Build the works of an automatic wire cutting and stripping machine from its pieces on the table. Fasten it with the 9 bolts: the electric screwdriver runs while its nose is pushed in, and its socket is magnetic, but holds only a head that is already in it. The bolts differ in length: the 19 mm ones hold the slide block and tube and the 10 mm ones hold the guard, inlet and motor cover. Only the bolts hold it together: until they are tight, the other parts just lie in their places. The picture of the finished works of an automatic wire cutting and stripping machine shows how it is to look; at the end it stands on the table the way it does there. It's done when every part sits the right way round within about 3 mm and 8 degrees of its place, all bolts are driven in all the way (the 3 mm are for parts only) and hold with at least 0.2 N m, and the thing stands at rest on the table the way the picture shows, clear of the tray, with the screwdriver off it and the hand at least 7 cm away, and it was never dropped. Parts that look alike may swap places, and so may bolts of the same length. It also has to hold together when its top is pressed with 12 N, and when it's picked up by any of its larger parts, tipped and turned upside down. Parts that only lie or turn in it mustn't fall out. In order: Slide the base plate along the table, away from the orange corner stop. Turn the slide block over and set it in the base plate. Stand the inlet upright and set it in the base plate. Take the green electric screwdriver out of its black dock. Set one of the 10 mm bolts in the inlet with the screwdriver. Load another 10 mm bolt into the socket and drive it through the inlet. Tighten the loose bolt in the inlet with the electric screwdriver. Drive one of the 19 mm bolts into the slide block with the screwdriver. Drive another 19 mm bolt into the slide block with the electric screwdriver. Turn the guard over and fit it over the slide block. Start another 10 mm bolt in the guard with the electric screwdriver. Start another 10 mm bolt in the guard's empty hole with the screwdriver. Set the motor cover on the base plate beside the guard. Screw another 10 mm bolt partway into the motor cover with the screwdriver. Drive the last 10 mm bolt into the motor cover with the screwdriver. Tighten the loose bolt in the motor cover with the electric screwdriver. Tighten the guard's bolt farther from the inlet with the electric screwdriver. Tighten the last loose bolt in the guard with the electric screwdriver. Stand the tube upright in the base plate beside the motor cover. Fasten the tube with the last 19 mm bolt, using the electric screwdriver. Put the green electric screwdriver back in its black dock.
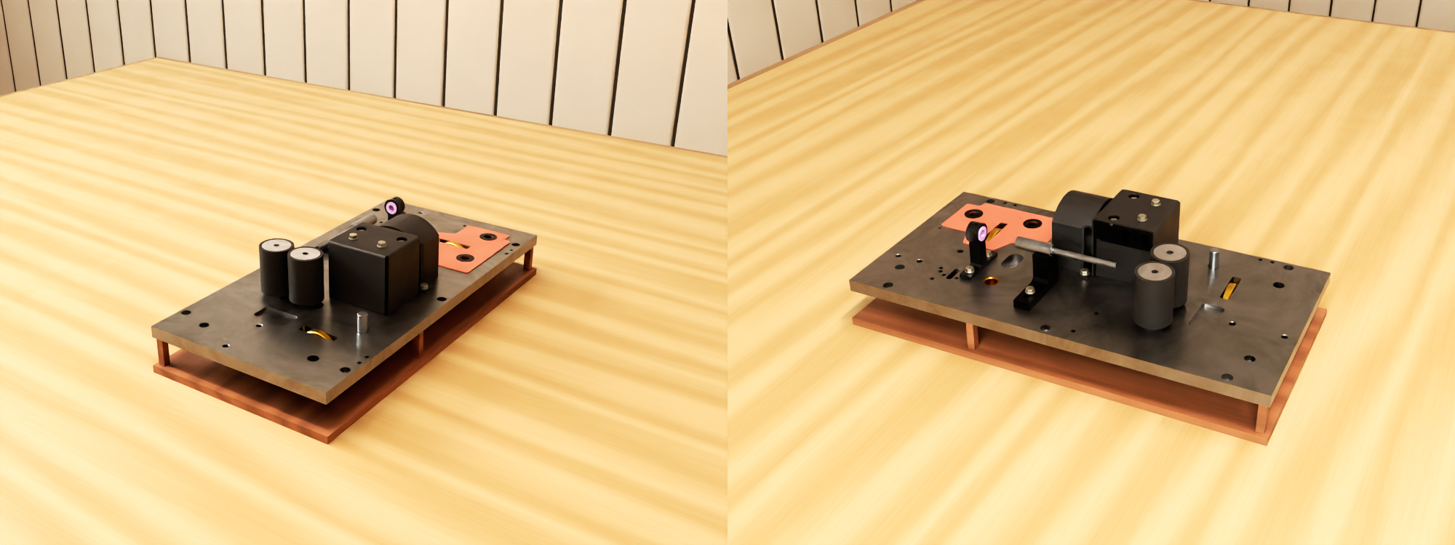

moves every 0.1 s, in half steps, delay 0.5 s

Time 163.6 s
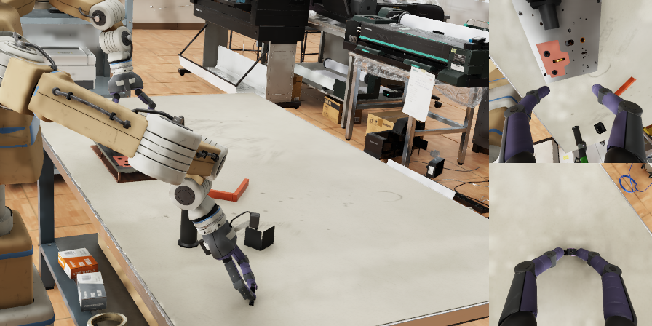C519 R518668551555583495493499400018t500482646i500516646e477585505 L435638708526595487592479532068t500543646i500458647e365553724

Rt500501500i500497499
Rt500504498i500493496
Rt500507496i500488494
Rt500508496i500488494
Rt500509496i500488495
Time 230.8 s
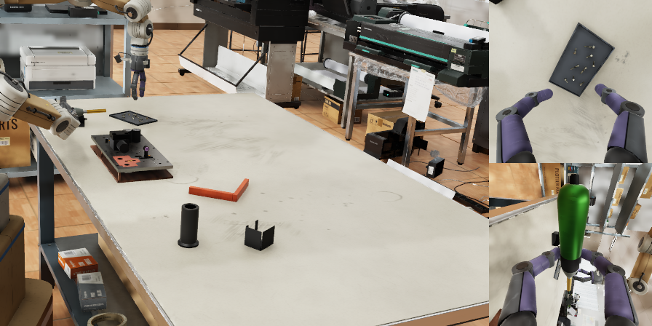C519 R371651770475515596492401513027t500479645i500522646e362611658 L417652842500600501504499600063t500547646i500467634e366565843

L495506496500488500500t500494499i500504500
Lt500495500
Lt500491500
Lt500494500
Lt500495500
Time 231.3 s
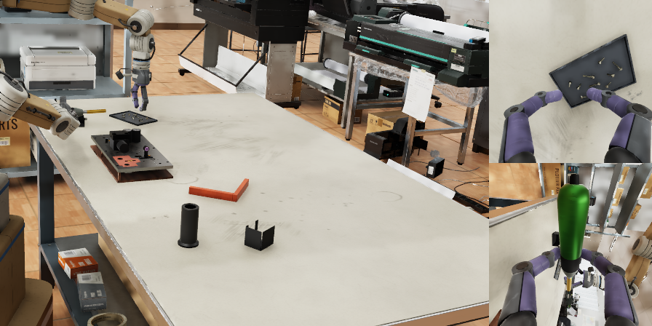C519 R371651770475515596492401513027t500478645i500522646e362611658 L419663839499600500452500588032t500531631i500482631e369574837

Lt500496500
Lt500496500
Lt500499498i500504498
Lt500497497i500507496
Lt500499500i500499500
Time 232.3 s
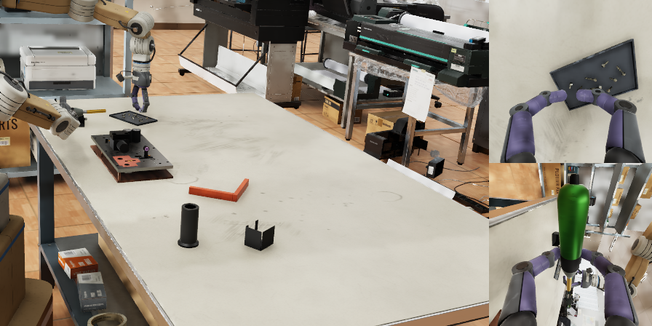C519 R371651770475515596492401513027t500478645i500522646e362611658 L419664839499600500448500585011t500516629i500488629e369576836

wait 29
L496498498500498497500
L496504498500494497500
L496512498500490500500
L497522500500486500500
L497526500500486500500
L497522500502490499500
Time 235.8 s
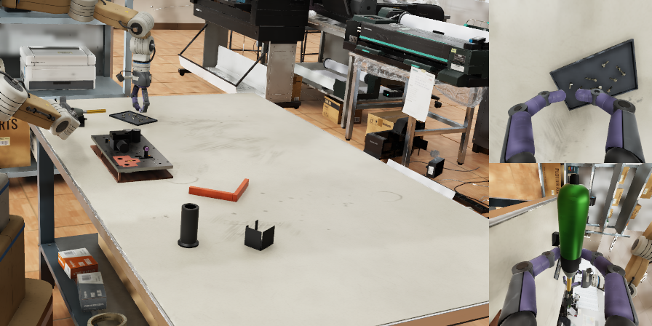C519 R371651770475515596492401513027t500478645i500522646e362611658 L419664839499600500448500585013t500515630i500486630e369576836

L496516498502494499500
L495506496e501506492
L493502498
hold
hold
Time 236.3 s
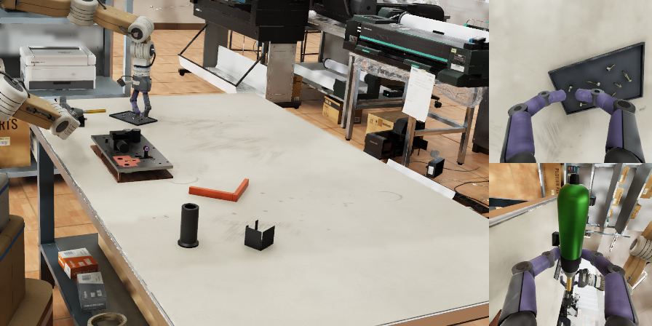C519 R371651770475515596492401513027t500478645i500522646e362611658 L420669839500600500440500580013t500515630i500486630e369579834

hold
hold
hold
L493498498
L493504498
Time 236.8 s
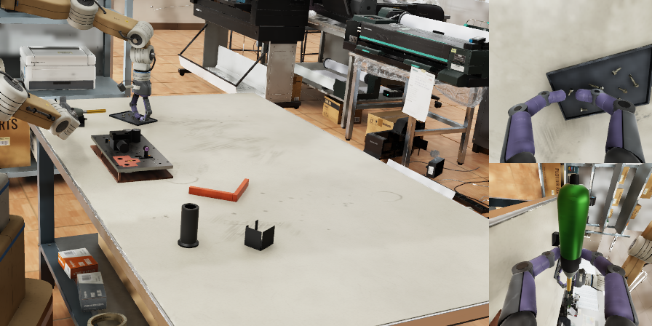C519 R371651770475515596492401513027t500478645i500522646e362611658 L420672839500600500438500578013t500515630i500486630e370581832

L493506498
L493504498
hold
L493500498
Lt500498499i500501500
Lt500497498i500503499
L492500499
Lt500498499i500502500
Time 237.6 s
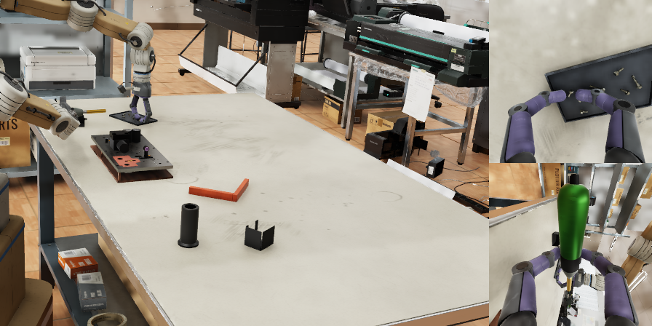C519 R371651770475515596492401513027t500478645i500522646e362611658 L420673839500600500438500578012t500515630i500486630e370582831

Lt500499500
L493496498
Lt500499500i500501501
hold
Lt500498500
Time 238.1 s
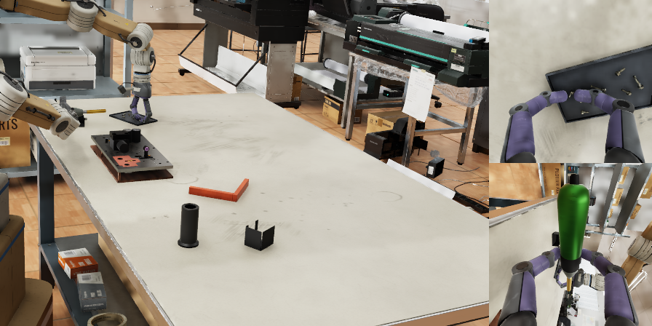C519 R371651770475515596492401513027t500478645i500522646e362611658 L420674839500600500438500578007t500513629i500489628e370583830

Li500501500
hold
L492494499t500499500i500501500
L489494498
L489494498i500501500
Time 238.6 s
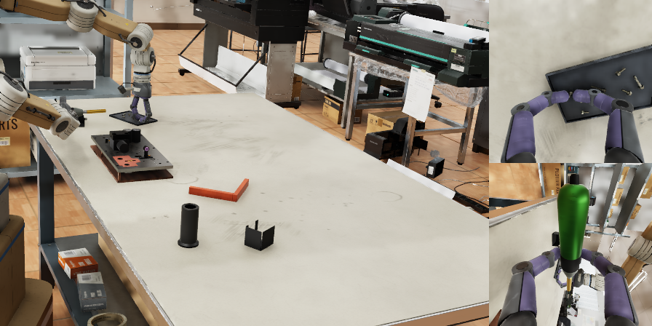C519 R371651770475515596492401513027t500478645i500522646e362611658 L420674839500600500438500578004t500511629i500490628e370583830

Lt500499500
L493496498i500501500
L492498496
L492500496t500499500i500501500
L493500498
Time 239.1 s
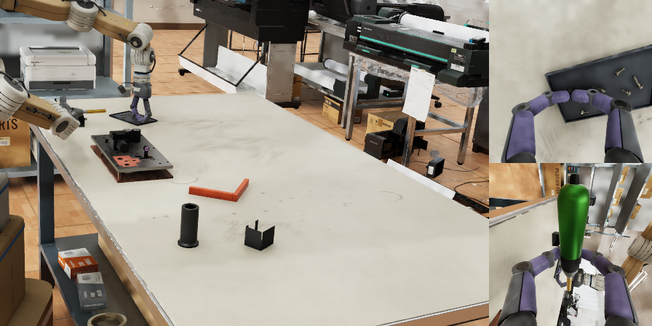C519 R371651770475515596492401513027t500478645i500522646e362611658 L420674839500600500438500578002t500509629i500491628e370582831

L493500498
hold
Li500501501
hold
hold
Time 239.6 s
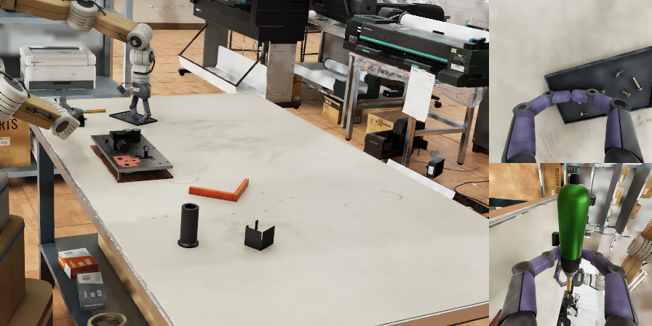C519 R371651770475515596492401513027t500478645i500522646e362611658 L420674839500600500438500578000t500508628i500492628e370582832

Lt500499500e503512480
hold
L492498499i500501500
L492494499
L492490499500496500500
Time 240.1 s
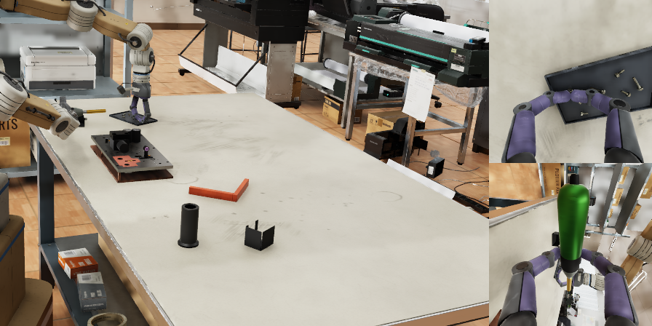C519 R371651770475515596492401513027t500478645i500522646e362611658 L420674839500600500438500578000t500508628i500493628e370582831

L493486498500494500500
L492484496500488500500t500499500i500502500
L491484494500480500500
L488488497500472500500
L489492498500466500500t500498499
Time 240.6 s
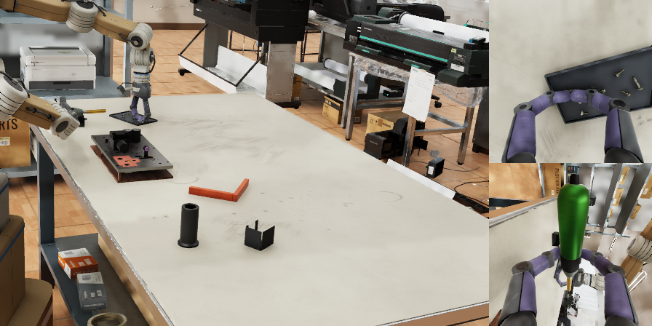C519 R371651770475515596492401513027t500478645i500522646e362611658 L420674839500600500438500579000t500508629i500493629e370583830

L489494498500464500500i500502499
L488494497501462502500e500498503
L488494497501462502500
L489494495500462500500
L489494495500462500500
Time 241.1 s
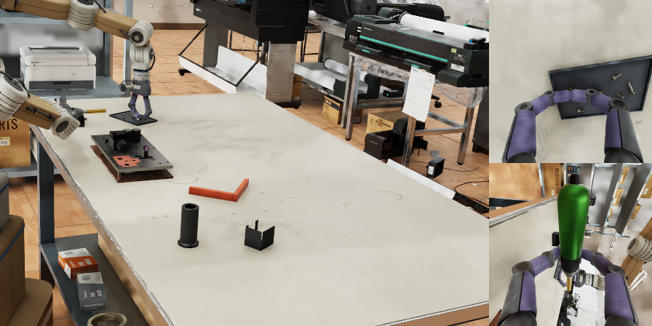C519 R371651770475515596492401513027t500478645i500522646e362611658 L419671839500600500427500569000t500508629i500493629e369582833

L490496497500462500500
L489494498500460500500
L488494497500462500500e498496504
L489494495500462500500
Rt500528486 L491494494500464500500
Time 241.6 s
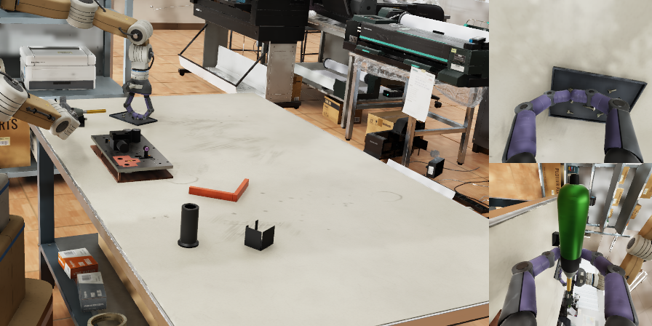C519 R371651770475515596492401513027t500478645i500522646e362611658 L418671839500600500409499541000t500507629i500493629e368581836

L489496495500466500500
L490496497500472500500e501498502
L492496499500482500500
L493496498500488500500
hold
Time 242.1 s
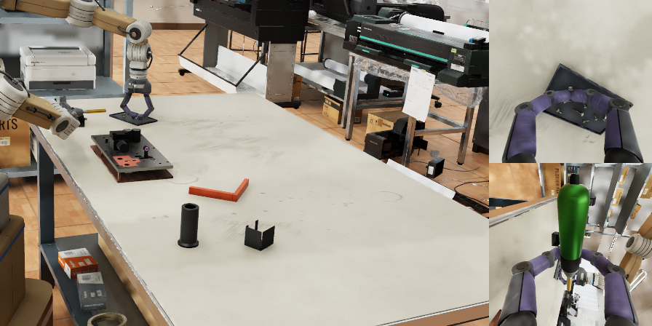C519 R371651770475515596492401513027t500478645i500522646e362611658 L417671838499600500400499508000t500507629i500493629e367581838

hold
hold
hold
hold
Lt500499500i500501500
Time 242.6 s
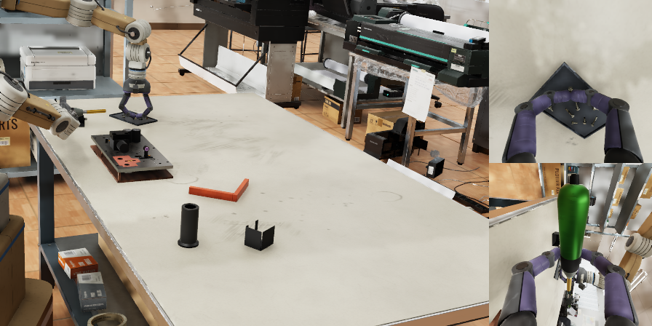C519 R371651770475515596492401513027t500479645i500522646e362611658 L416671838499600500401499486000t500507629i500493629e367581840

Lt500501501i500499501
Lt500509501i500492501
Li500492501
hold
Lt500502500
hold
Li500499500
hold
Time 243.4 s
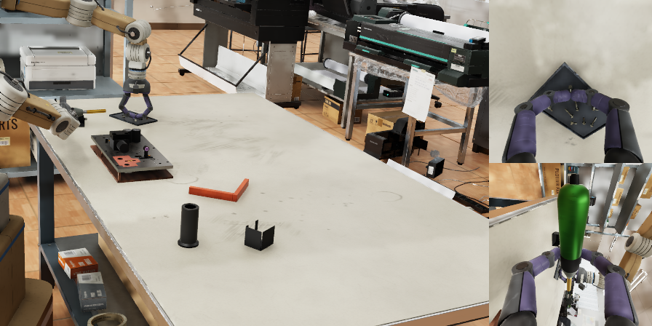C519 R371651770475515596492401513027t500479645i500522646e362611658 L416671838499600500401499485001t500510630i500492630e367581840

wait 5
L494494499
L493492498
L493488498500502500500
L496486498500508500500
L499484498500514500500
L500484497500522500500e507482490
L499486498500530500500
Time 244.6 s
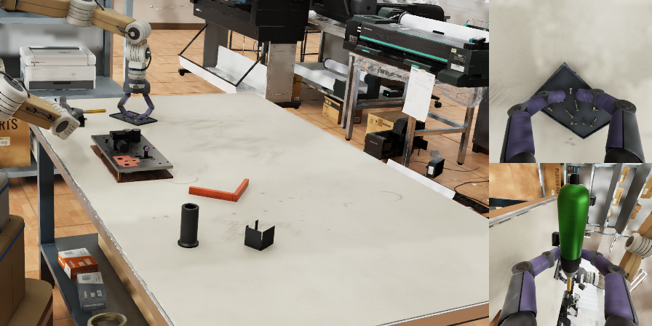C519 R371651770475515596492401513027t500479645i500522646e362611658 L416671838499600500401499485015t500516630i500485631e367581840

L500488500500536500500
L500490500500538500500
L499492498500540500500
L498494497500540500500
L499494498500540500500
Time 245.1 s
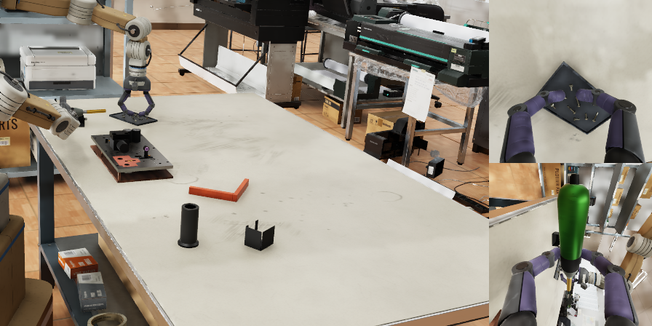C519 R371651770475515596492401513027t500479645i500522646e362611658 L417668838499600500400499495015t500516630i500485631e367578840

L500492497500538497500t500499500i500501500
L500492497500538497500
L500492500500540500500
L502490499500538500500
L502490499500538500500
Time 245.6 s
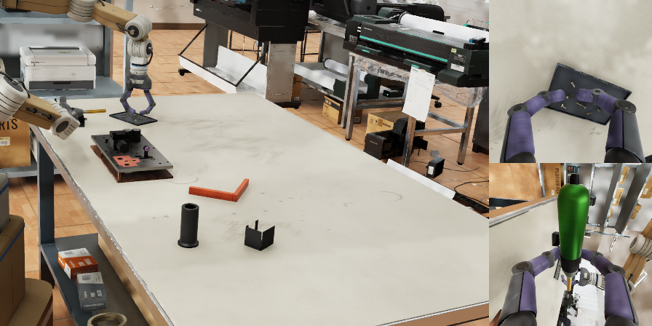C519 R371651770475515596492401513027t500479645i500522646e362611658 L417667839499600500404499528015t500516630i500485631e368576839

L500490497500540500500
L500492497500540500500
L499492498502538499500
L499492498502538499500
L499490498500540500500
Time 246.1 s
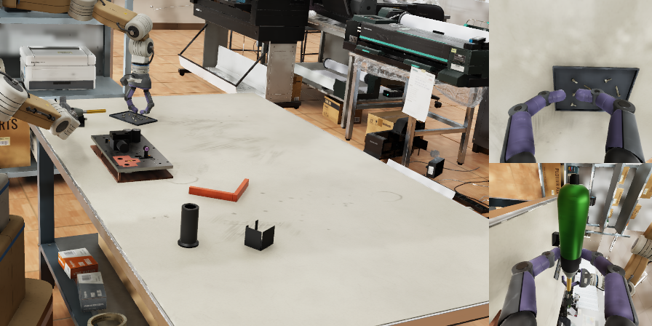C519 R371651770475515596492401513027t500479645i500522646e362611658 L419666839499600500420499560013t500515630i500485631e368575838

L499490498500540500500
L499490498499534498500
L499492498499530498500
L499494498500522500500
L498494497500514500500
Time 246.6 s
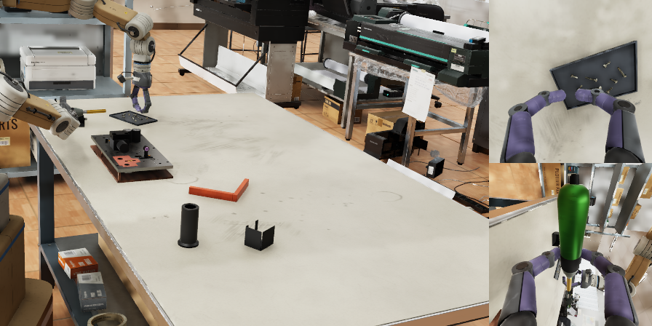C519 R371651770475515596492401513027t500479645i500522646e362611658 L420665839500600500445500584013t500515630i500485631e369573836

L496496498500506500500
hold
hold
L495496496502500499500
hold
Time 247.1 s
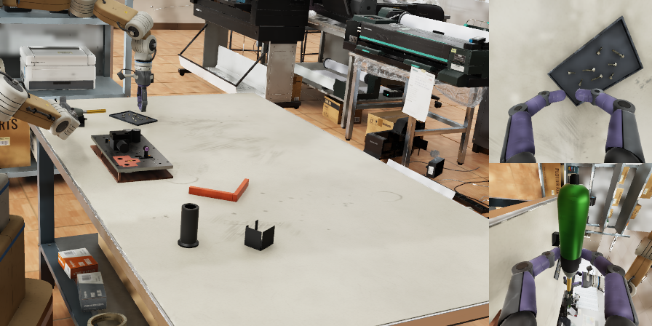C519 R371651770475515596492401513027t500479645i500522646e362611658 L421663839500600500472500596013t500515630i500485631e370571835

hold
hold
hold
hold
hold
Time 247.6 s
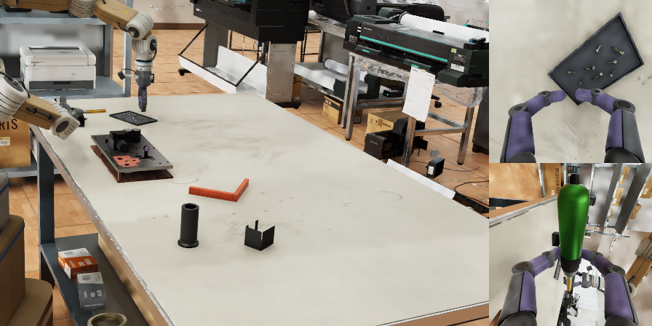C519 R371651770475515596492401513027t500479645i500522646e362611658 L421664839500600500475500597013t500515630i500485631e370571835

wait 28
Ri500461480
hold
hold
hold
hold
L494494499502496499500
L492488499502490496500
L487480499503478490500
L483472500504462482500
L479466505504448475500
L475462510503438470500
L471464511500430473500
L468470511495426476500
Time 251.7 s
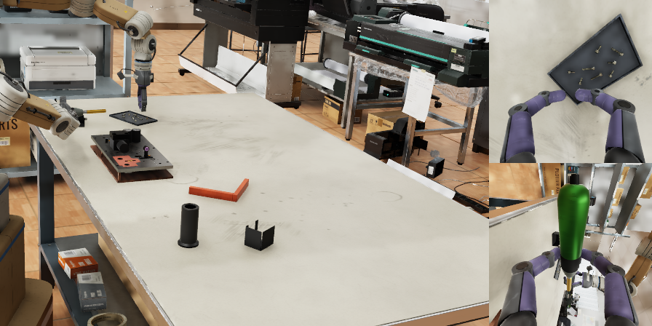C519 R371651770475515596492401513027t500479645i500522646e362611658 L421663839501600501472499596013t500515630i500485631e369570837

L465480510489422481500
L464492512485422489500e478504524
L464500509480424497500
L467506509478426507500
L470516510476428515500
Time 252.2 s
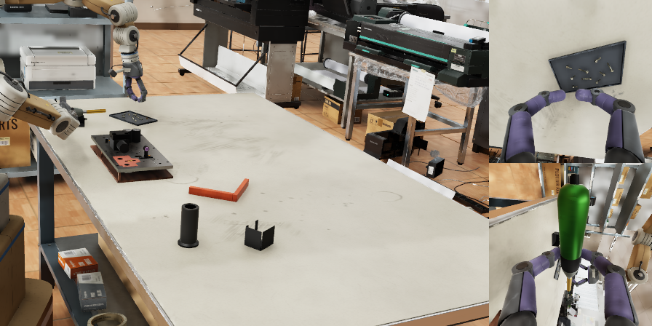C519 R371651770475515596492401513027t500479645i500522646e362611658 L416655842520598509432507573013t500515630i500485631e357566856

L477526509477428522500
L480534507477432527500e532510466
Re501498504 L485534506482440526500
L489526505487454522500e537508458
L491520501491468519500
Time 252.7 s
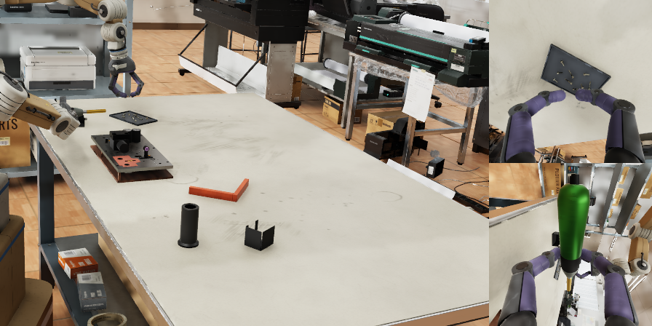C519 R371651770475515596492401513027t500479645i500522646e362611658 L408654845520597511402519511013t500515630i500485631e351568863

L497504500497482510500
L496502498498492504500
L496500498500498500500
hold
hold
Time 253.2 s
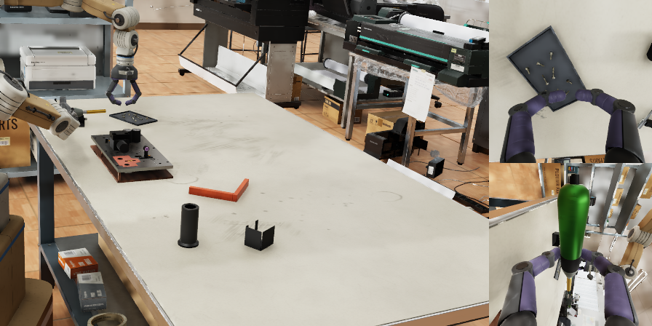C519 R371652770475515596492401513027t500479645i500522646e362611658 L403663847496600498410495456013t500515630i500486631e357572856

L498494497500500500500
hold
L496496498
hold
hold
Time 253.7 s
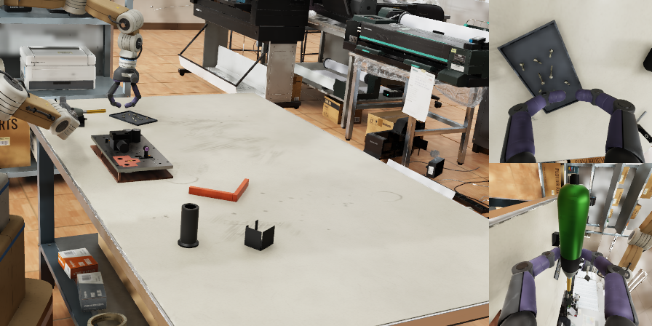C519 R371651770475515596492401513027t500479645i500522646e362611658 L403664847492600495415490448013t500515630i500486631e359572853

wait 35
L499496498
L504496495500508497500
L510498490500520497500
L523496481501538494500
L536494474501552492500
L540494471503560490500
L539496469503560490500e525492460
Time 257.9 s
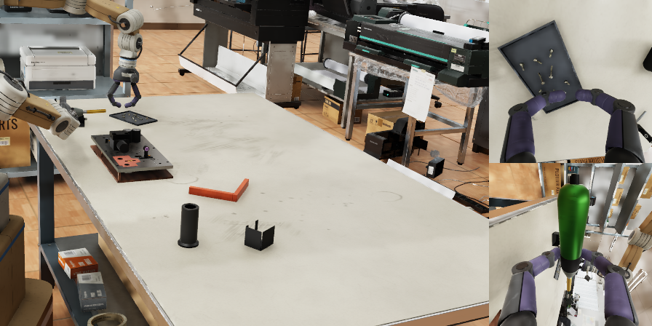C519 R371651770475515596492401513027t500479645i500522646e362611658 L403664847492600495415490448013t500515630i500486631e359572853

Re502502503 L528496474503550490500
L518496484502534493500
L509492491502516496500
L499500496
hold
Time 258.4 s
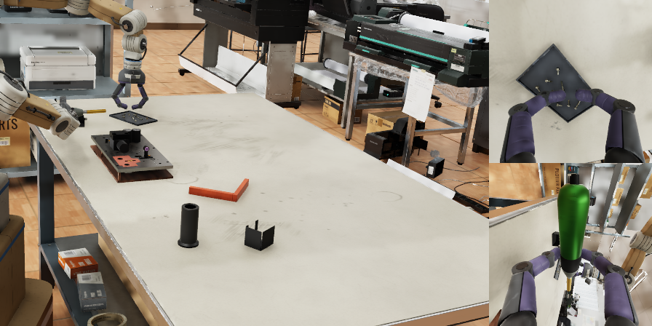C519 R371651770475515596492401513027t500479645i500522646e362611658 L411664843496600498402495481013t500515630i500486631e364572847

L496496498500500500500
hold
L496496498
hold
hold
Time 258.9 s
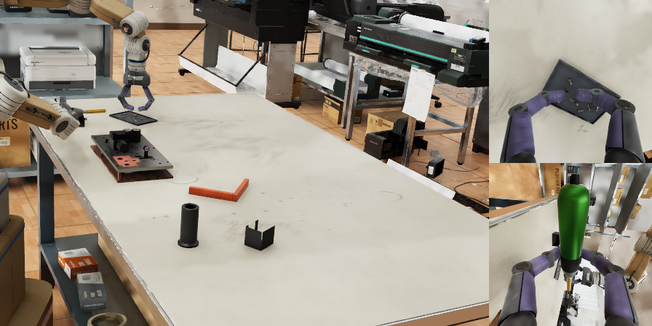C519 R371651770475515596492401513027t500479645i500522646e362611658 L416664839500600501400500508013t500515630i500486631e366570843

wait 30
L496498498i500501499
L496502498t500497498i500505497
L496508498t500494497i500509496
L494514499t500493496i500511494
L494522499i500508496
L496526498499502498500t500503503i500495504
L496524498
L496516498i500493504
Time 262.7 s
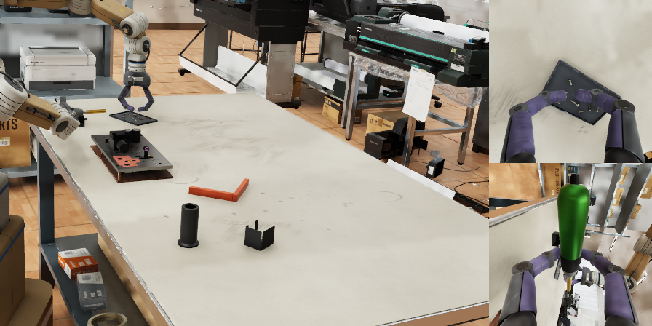C519 R371651770475515596492401513027t500479645i500522646e362611658 L416665839500600500400500508009t500514629i500488629e366570843

L496510498
L498504497
hold
L497498500
hold
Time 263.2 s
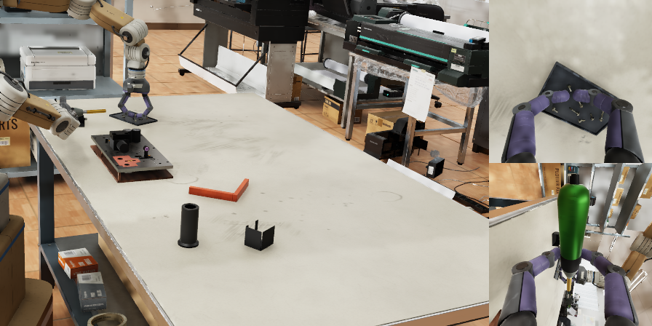C519 R371651770475515596492401513027t500479645i500522646e362611658 L416671839500600500400500509006t500512630i500490630e367574842

hold
hold
hold
hold
L496498498
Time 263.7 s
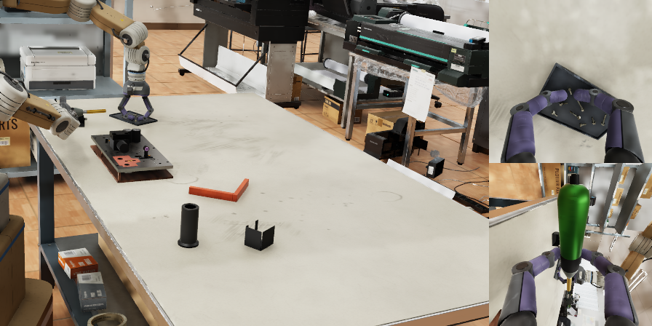C519 R371651770475515596492401513027t500479645i500522646e362611658 L416673839500600500400500509009t500513630i500488631e367576841

L496500498
L496502498
Lt500494500i500505500
L496500498
Li500505500
Lt500496500i500505500
L496500498t500501500i500501500
Lt500499499i500503498
Lt500499498i500504497
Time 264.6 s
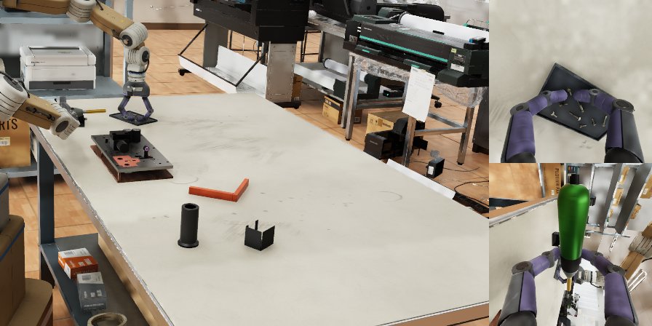C519 R371651770475515596492401513027t500479645i500522646e362611658 L416674839500600500400500509007t500512630i500488630e367576841

L496500498t500498499
Lt500497499i500505498
hold
L496500498
hold
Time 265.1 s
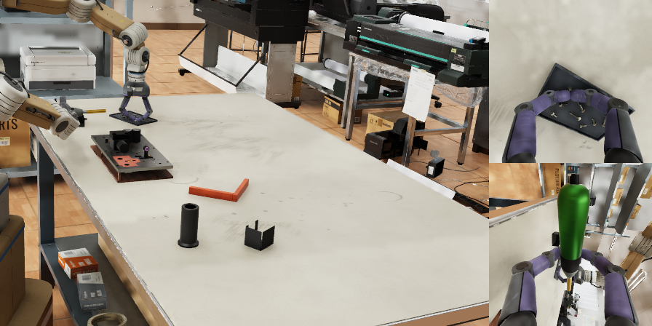C519 R371651770475515596492401513027t500479645i500522646e362611658 L416674839500600500400500509000t500507629i500493630e367576841

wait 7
Le500550483
hold
L483500500
L487492499
L492488499
L496486498
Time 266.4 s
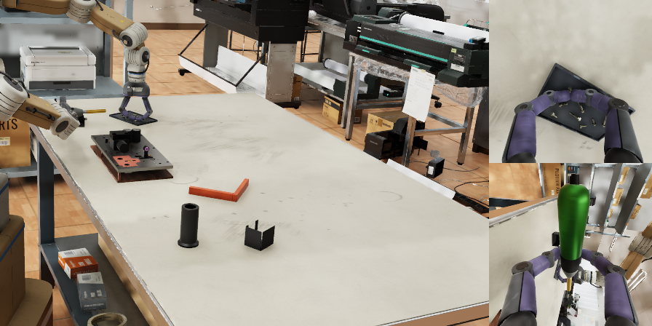C519 R371651770475515596492401513027t500479645i500522646e362611658 L416674839500600500400500509000t500507629i500493630e367577840

Li500505497
hold
hold
hold
hold
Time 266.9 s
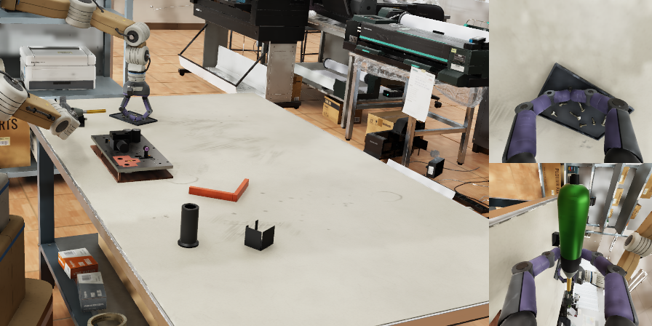C519 R371651770475515596492401513027t500479645i500522646e362611658 L416673839500600500400500509000t500507629i500493630e366582840

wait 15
L493492498
L495486496
L496474495
L497462492
L496446488e502462506
L491432481
L490414475e502434506
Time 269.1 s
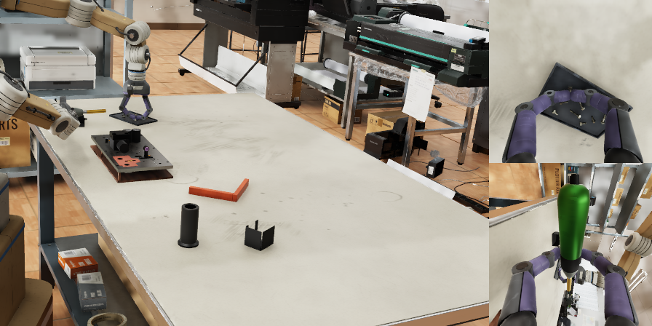C519 R371651770475515596492401513027t500479645i500522646e362611658 L416672839500600500400500509000t500507629i500493630e366581841

Re501502502 L490404470e502422499
L489402461501506502500e502416489
Ri500461479e503506500 L485410452501512502500e502424479
L486416441500524503500e503424470
L484432430500534503500
